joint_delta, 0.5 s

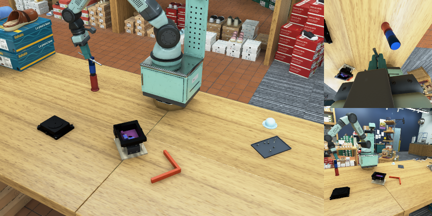R joints 53 32 -21 108 13 55 -8, 150 -410 238, -7 22 -97, -95 -30 0, 7. Camera 1320 670 973, -72 -40 -57, -48 88 0

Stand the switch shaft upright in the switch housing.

R341438525595495336612493
